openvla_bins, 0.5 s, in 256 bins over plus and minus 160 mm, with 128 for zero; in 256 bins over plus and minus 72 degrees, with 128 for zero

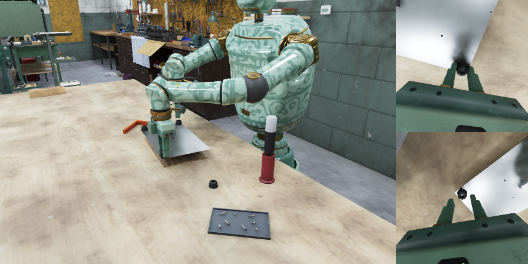R -86 -81 1285, 2 93 37, -3 37 -93, 38. L -116 67 1004, 2 93 37, 48 31 -82, 26. Base. Camera 1251, -2 -93 -37

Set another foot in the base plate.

128 125 127 128 128 128 88 128 129 128 128 128 128 96 128 128 128
